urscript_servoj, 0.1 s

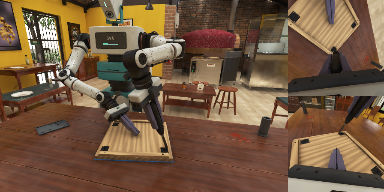R joints 47 3 -89 75 -146 22 16, 436 245 32, 29 79 -54, 94 -34 1, 2. L joints 82 34 -88 59 -103 104 -92, 533 361 152, -23 27 -93, -86 40 33, 30. Torso joints 392. Base. Camera 1079 443 440, -92 -23 -31, -24 97 1
servoj([0.8215, 0.0505, -1.5583, 1.3067, -2.5440, 0.3780, 0.2831]) # right
rq_move(252) # right
servoj([1.4378, 0.5986, -1.5411, 1.0249, -1.7926, 1.8117, -1.6130]) # left
rq_move(195) # left
set_torso([0.392])
set_base([0.000, 0.000, 0.0000])

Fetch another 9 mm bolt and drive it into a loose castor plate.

servoj([0.8244, 0.0340, -1.5813, 1.2658, -2.5207, 0.3864, 0.2766]) # right
rq_move(254) # right
servoj([1.4339, 0.6576, -1.5193, 1.0896, -1.7763, 1.7853, -1.6070]) # left
rq_move(255) # left
set_torso([0.391])
